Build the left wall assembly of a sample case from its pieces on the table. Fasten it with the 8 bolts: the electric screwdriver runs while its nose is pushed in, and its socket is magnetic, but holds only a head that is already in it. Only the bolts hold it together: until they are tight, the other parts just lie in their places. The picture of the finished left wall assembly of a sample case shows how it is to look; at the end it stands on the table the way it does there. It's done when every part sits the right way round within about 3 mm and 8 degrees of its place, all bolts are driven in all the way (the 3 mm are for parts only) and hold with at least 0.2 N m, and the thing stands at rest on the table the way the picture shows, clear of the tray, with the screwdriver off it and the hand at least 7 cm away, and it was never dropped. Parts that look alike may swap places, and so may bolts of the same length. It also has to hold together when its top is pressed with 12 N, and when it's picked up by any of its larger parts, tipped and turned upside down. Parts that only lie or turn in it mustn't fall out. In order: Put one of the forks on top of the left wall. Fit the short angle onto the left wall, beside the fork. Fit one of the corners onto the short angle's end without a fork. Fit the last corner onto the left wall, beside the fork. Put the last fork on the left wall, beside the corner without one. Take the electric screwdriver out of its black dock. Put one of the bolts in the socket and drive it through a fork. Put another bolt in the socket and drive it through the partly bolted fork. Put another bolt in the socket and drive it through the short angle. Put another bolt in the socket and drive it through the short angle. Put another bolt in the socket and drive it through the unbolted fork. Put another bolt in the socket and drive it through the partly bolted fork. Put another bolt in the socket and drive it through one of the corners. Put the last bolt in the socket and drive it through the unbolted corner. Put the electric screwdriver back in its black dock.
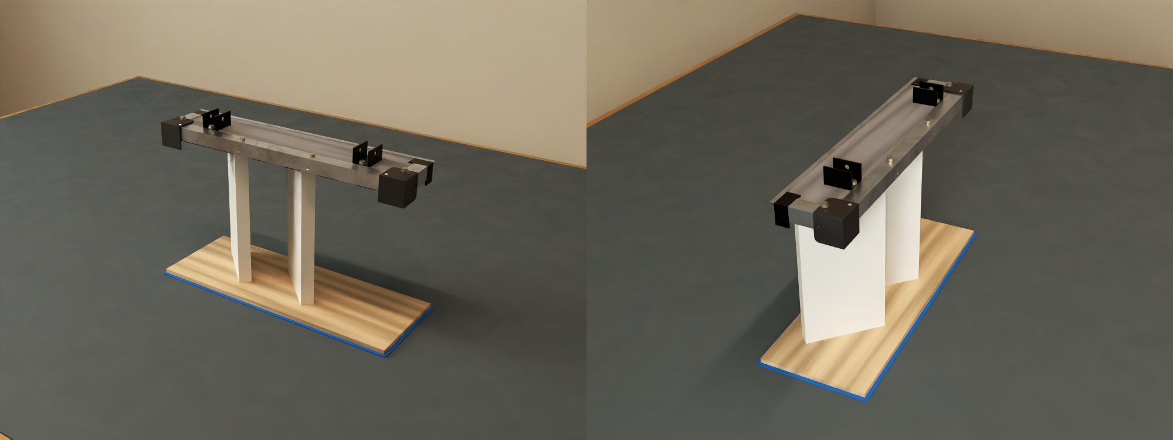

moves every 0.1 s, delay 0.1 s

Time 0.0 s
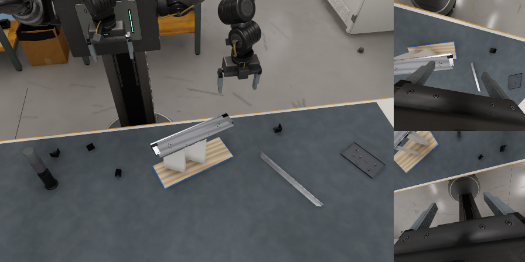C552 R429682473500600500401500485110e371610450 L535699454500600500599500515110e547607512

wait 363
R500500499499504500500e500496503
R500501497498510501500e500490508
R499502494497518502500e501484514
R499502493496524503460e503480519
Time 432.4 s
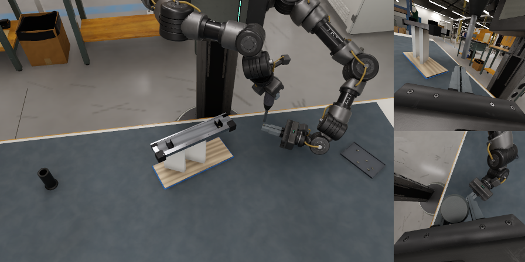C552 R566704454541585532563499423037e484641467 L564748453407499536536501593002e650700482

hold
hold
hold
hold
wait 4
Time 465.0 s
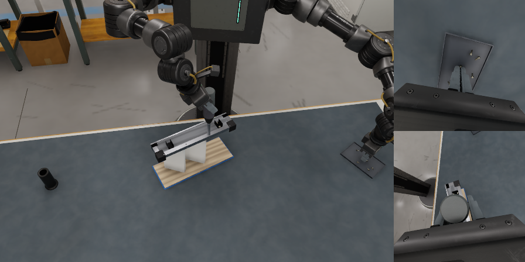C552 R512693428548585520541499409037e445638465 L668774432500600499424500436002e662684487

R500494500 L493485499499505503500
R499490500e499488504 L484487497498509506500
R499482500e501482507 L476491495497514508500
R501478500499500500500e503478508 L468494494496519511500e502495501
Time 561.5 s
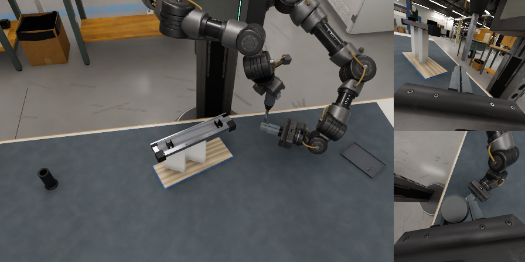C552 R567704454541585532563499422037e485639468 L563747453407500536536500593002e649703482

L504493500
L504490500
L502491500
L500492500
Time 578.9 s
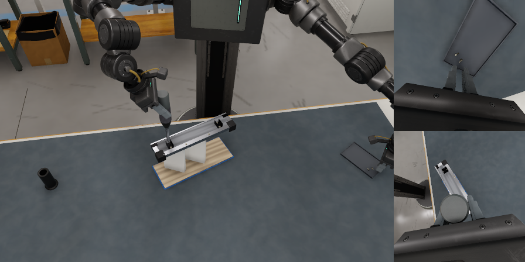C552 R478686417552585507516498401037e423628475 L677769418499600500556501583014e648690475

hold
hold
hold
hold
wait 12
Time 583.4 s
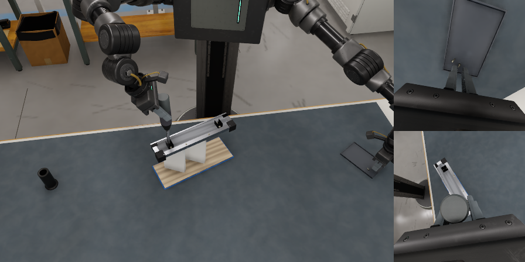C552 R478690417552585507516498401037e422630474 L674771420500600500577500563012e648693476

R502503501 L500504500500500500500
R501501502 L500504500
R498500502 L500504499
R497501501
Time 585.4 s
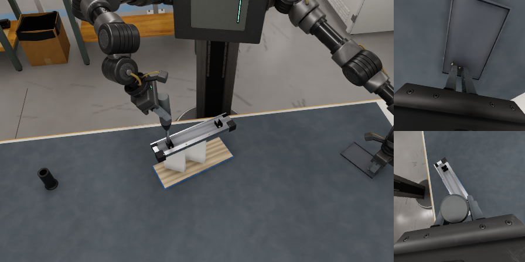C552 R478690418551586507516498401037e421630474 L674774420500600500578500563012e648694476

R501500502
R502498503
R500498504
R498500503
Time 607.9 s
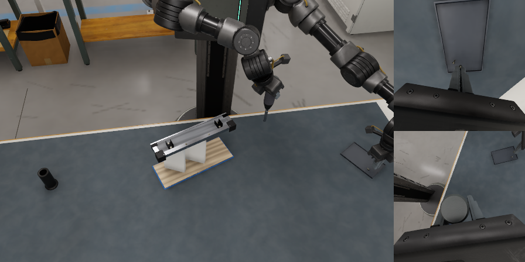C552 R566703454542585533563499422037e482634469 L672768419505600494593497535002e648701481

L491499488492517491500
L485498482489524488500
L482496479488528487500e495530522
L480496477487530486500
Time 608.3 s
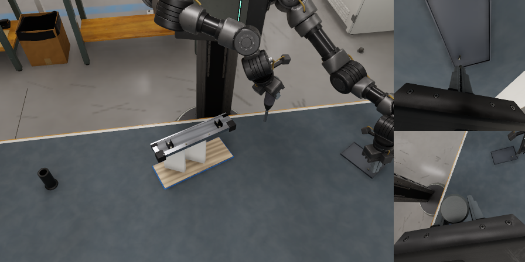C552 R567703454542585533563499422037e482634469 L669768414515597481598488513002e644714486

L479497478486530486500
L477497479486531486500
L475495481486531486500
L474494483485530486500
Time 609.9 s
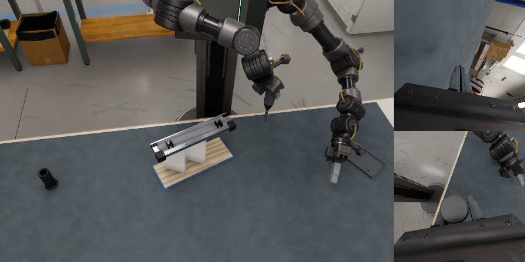C552 R567703454542585533563499422037e482634469 L621759397469541414492409460002e656723518

L463493510483528487500
L464494513481528488500
L465493515480528489500
L467493516480528490500
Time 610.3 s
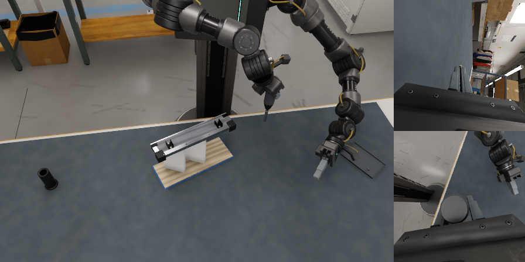C552 R566703454542585533563499422037e482634469 L606757401443529423464407492002e657721514

L468493519479527491500
L469494523478527493500
L470494526477526494500
L472493529476526496500
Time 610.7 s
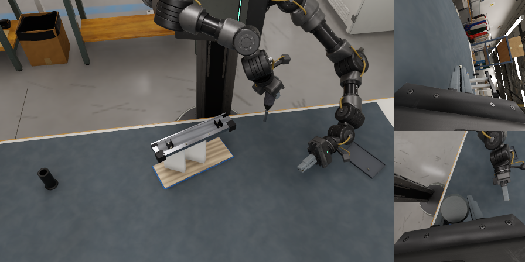C552 R566704454542585533563499422037e482634469 L593754408420518443457416535002e657718509

L474494531475526498500
L476495534475526500500
L478495536474525501500
L480495538474525502500
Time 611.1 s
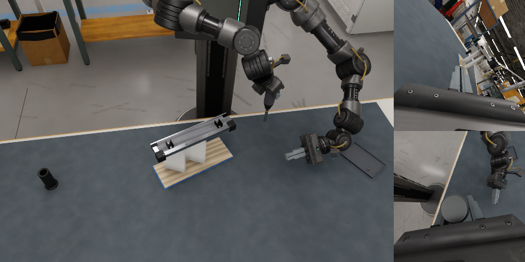C552 R567703454542585533563499422037e482634469 L582752421404506472475438574002e655715501

L480494540474525503500
L480494541474525503500
L482495539476524503500
L483495538477523503500
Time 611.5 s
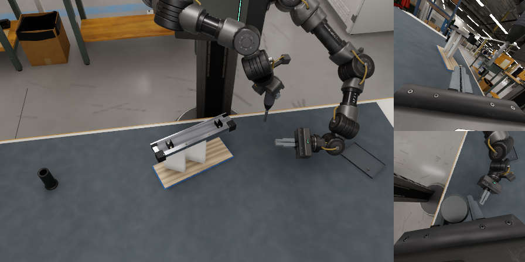C552 R567704454542585533563499422037e482634469 L574750437400498505506469595002e653709492

L483496533481519503500
L482497527485515502500
L483497518491509501500
L484496512
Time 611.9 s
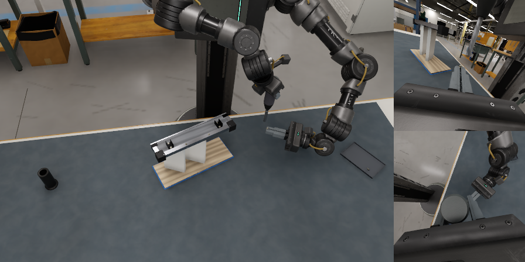C552 R566704454542585533563499422037e482634469 L567749450405499532532497595002e650702483

L489497507499501500500
hold
hold
hold
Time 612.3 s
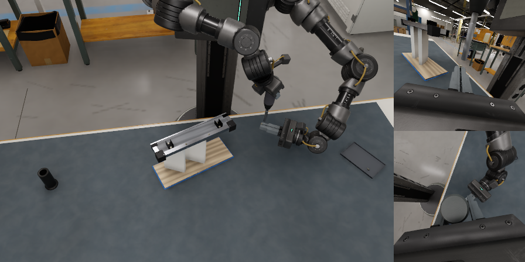C552 R567704454542585533563499422037e482634469 L563747453406500535535500594002e650701482

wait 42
L500499500500500500509
L501497500
L503492501
L503490501
L502490500
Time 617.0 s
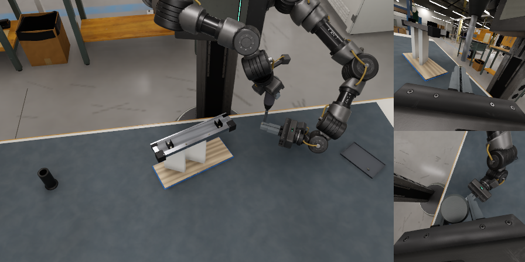C552 R566704454542585533563499422037e482634469 L563746453406500535535500594002e651700483

L500492500
L500493500
L500494500
hold
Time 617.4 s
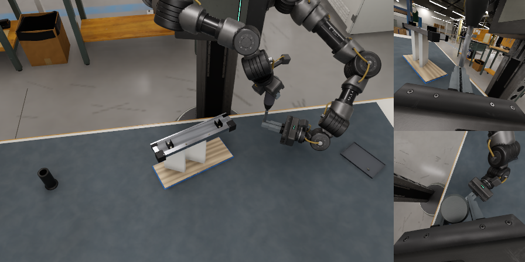C552 R567703454542585533563499422037e482634469 L564743453406500535535500594002e652699483

L501496500
L501497500500500500500
hold
hold
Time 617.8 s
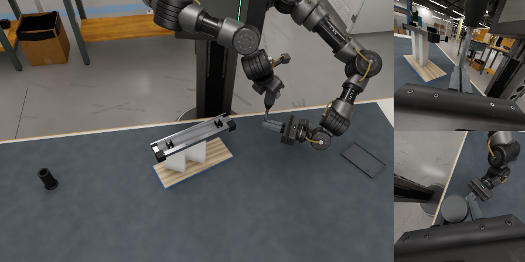C552 R567703454542585533563498422037e482634469 L564742453406501535535500594002e653698484

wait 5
L502498500
L503497500
L503497499
L502497499
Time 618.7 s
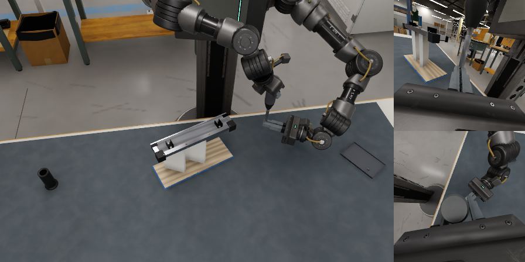C552 R567703454543584532563498422037e482634468 L565742453406501535535500594002e653698484

L502497499
hold
L501496500500500501509
hold
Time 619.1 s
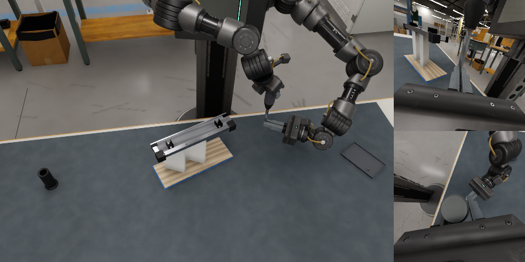C552 R567703454542585532563498422037e482634469 L565742452406501535535500594002e653697483

hold
hold
L500499500
L500498500
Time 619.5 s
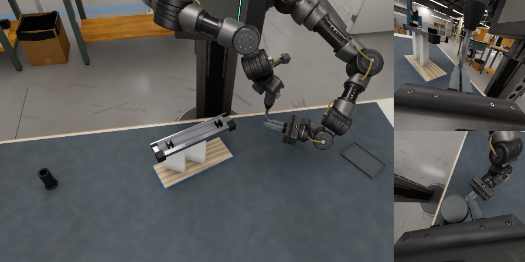C552 R567703454542585532563498422037e482634469 L565741452406501535535500594003e653697484

hold
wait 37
L500499501500500501514
L500499501500500501507
L500500501
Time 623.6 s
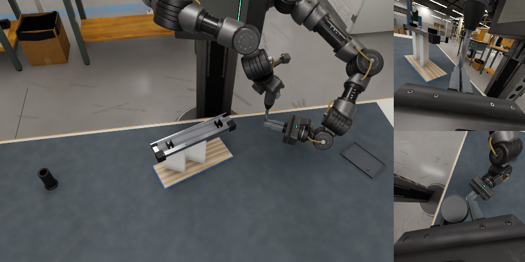C552 R567703454542585532563498422037e482634469 L565741452406501535535500594003e653697484

L500500500
L500502501
L500502501
R499497501 L500503501
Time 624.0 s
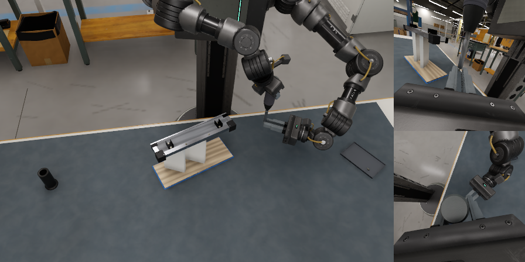C552 R566704454541585532563499422037e482634469 L565741452406500535535501594011e653697483

R499490501 L504508499
R497483500 L510512497
R492481496499502500500 L516511494501500499500
R485485492498504500500 L521507491502499497500
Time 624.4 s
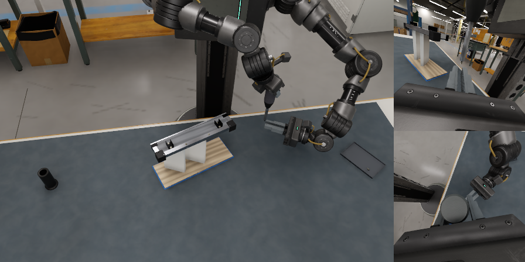C552 R566701454542585533563499422037e482632469 L567744452406500535535500594009e652698483

R475490487498506499500 L528507487506495490500
R466492482497508498500 L535510484510491483500
R460491478497510499500 L541514481514488478500
R457489476496511499500 L544517479516486475500
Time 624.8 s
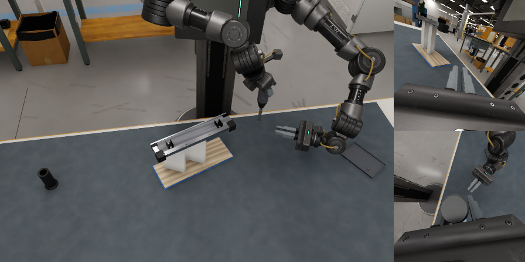C552 R557696449545585526557495418037e471630468 L579748447405509529528488595009e655694483

R456488474496512499500 L544518479517484473500
R455489474496512500500e458491504 L545518481517482473500
R454490474497513500500 L545517482517481474500
R454490474498513501500 L546516483517481476500
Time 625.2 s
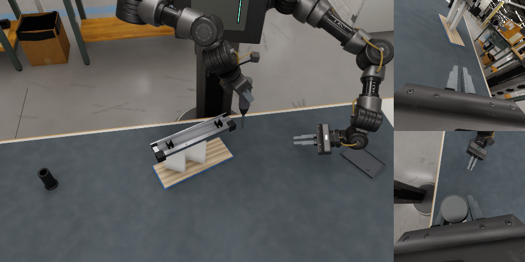C552 R540693438549586514542490410037e453627468 L597755438409538514498461592009e660686486

R452491474499513501500 L548515482516480476500
R451491473500514501500 L548514483515479476500
R451491475500514501500 L549511485515477477500
R452490478501513501500e475493510 L548508487514477477500
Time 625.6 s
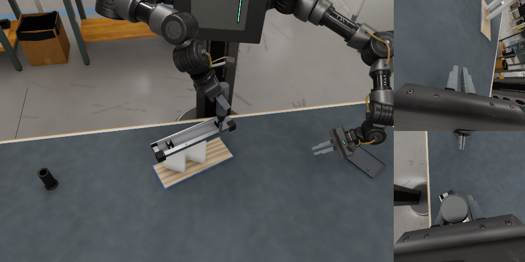C552 R520689427550587502524489404037e439626470 L616762431424565502458448574009e662681487

R452489479502511501500 L549505489513477477500
R451489479502511500500 L550503491512476477500
R450489480502510499500 L550502493511475476500
R449489483503509498500 L549500494510475476500
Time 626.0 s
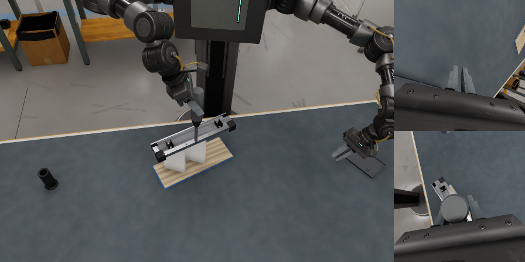C552 R500686418549587496508491401037e429624474 L637764427448586495422455544009e663676487

R451489485504508498500 L548498494509476476500
R455491487504507498500 L546497495508478478500
R463492488503506499500 L540497495507481481500
R470494490502505499500 L534500497506484484500
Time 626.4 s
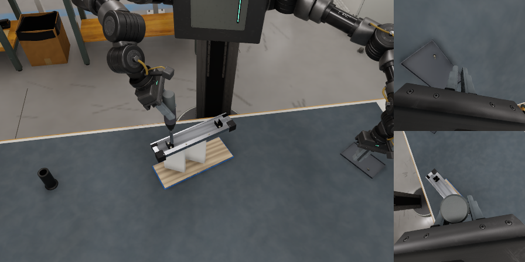C552 R480682411551586495496497400037e423623477 L656764424480598495402481508009e661673484

R479499494501503499500 L523504498504489488500
R485505497501502499500 L514508499503493491500
R492510499 L507513500502496495500
R498512500 L503514500
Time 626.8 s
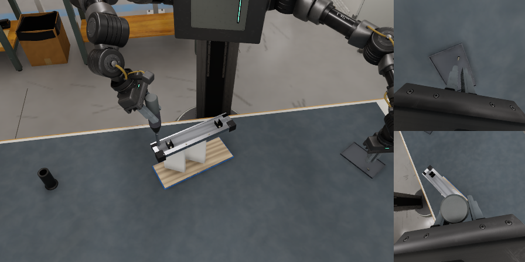C552 R471682408552585494490499400037e422624477 L667765424498600500401498490009e657673479

R501509501 L501510500
hold
hold
hold
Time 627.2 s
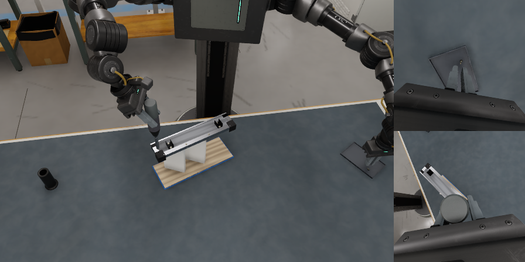C552 R470686407552586495490500400037e420626477 L668769423500600501401500488009e655676478

hold
hold
L500500500
hold
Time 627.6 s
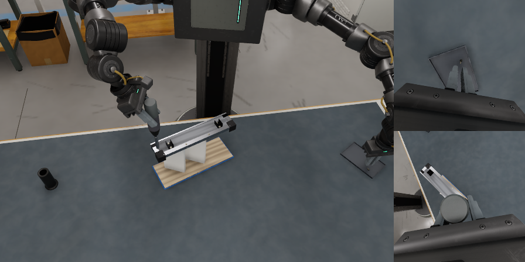C552 R470686408552585494490499400037e420626477 L668769423500600500401500489009e655676478

hold
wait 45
R500499501 L500501500
R500501500 L500503499500499500500
R500504500 L500504498500498500500
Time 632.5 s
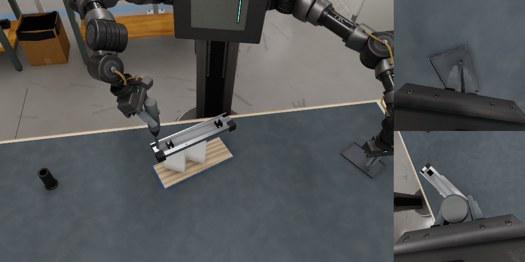C552 R470686408552585494490499400037e420626477 L668769423500600500401500488009e655676478

R500505500 L499504497499497500500
R500505500 L500504497
R500504501 L500504499
R500504501 L500505500
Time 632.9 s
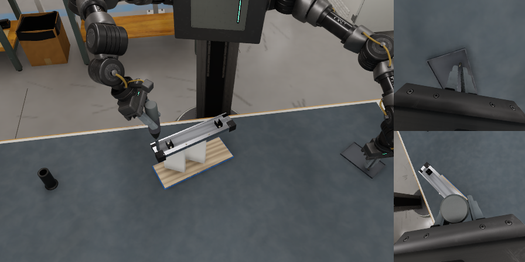C552 R470688407552585494490499400037e420628476 L668771422500600500401500485009e654677477

R500503499 L500505501
R500502499 L500505501
R501501501 L500505500
R501501503 L500505500
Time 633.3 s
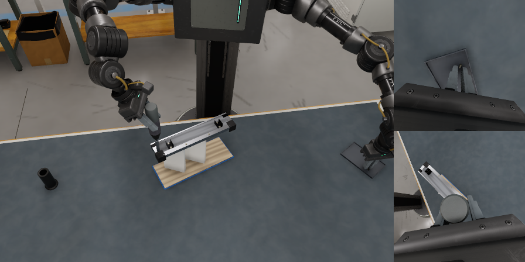C552 R470690407552586495490500400037e420629476 L668773422500600500401500486009e653678476

R499501503
R497500501 L500503500
R498499499 L500502500
R500499498
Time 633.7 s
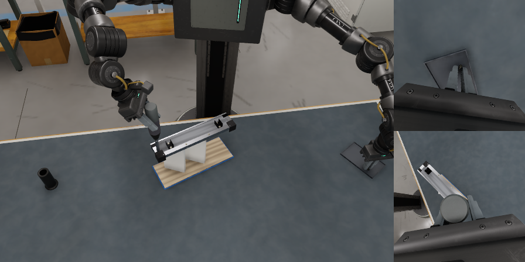C552 R470690408552585494490499400037e418629476 L668774422500600500401500485009e653679476

R503500498
R503501500
R502501502
R500501503
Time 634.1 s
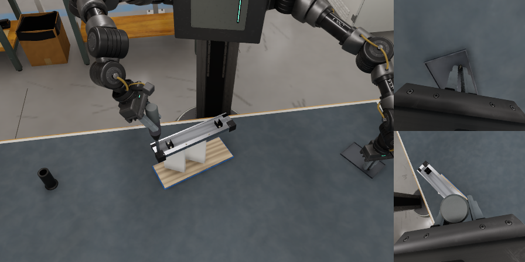C552 R471691407551586494490499400037e420629475 L668774422500600500401500486009e652679476

R497501501
hold
R500501499
hold
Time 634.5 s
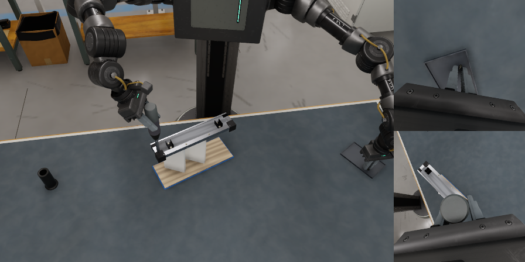C552 R470691408553585494490499400037e418630476 L668774422500600500401500486009e652679476

hold
hold
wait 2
Re504520491 Le499508501
R501502500 L500503500500500500503
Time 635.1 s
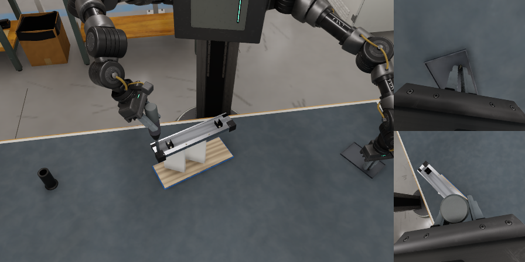C552 R470691408552585494490499400037e419630476 L668774422500600500401500486009e652679476

R500503500 L500504500500500500503
R500504500 L500505500500500500503
R500504500 L500505501500500500494
R501504499
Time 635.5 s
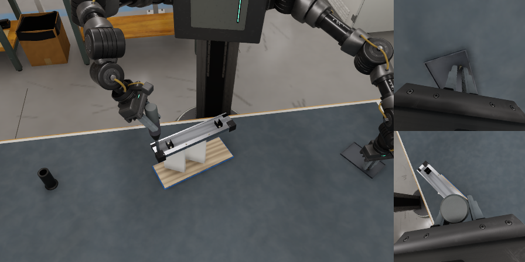C552 R470691408552585493490498401037e419635474 L668774422500600499401500485006e652681476

R501504499
R501504499 L501506499
R501504499
R501505499
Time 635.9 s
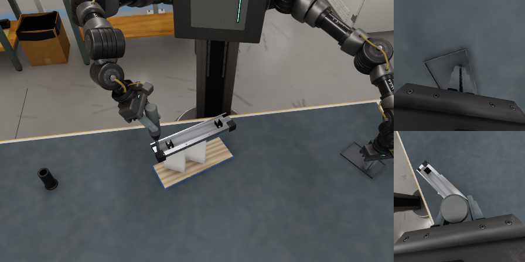C552 R470691408552585494490499401037e419635474 L668774422500600500401500485003e652681476

hold
R501505499 L501507499
R501505499
hold
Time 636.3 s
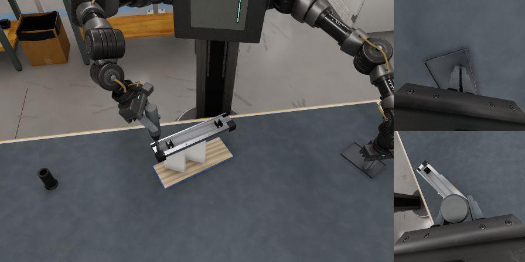C552 R470692408552585493490498401037e419636473 L668774422500600500401500485003e652681476

hold
L501507499500500500495
R501506499
hold
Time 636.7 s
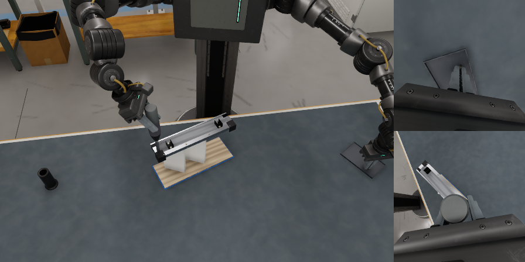C552 R470692408552585493490498401037e419636474 L668774422500600500401500485003e652681476

hold
hold
hold
hold
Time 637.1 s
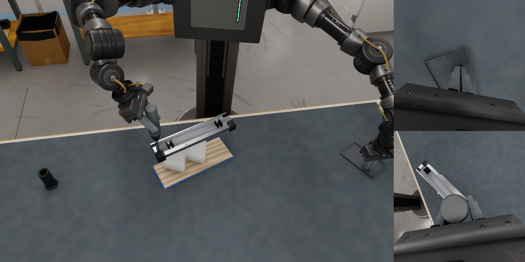C552 R470692408552585493490498401037e418636474 L668774422500600500401500485002e652681476

hold
hold
R501506499
hold
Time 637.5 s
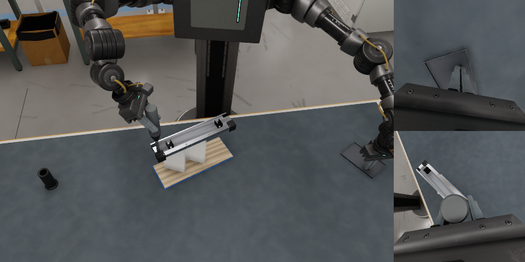C552 R470692408552585493490498401037e418636474 L668774422500600500401500485002e652681476

hold
R501505498
hold
hold
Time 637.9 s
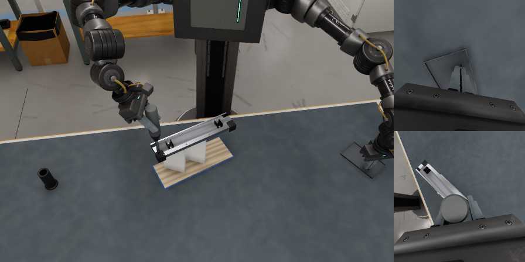C552 R470692408552585493490498400037e418636474 L668774422500600500401500485002e652681476

R501506499
hold
hold
hold
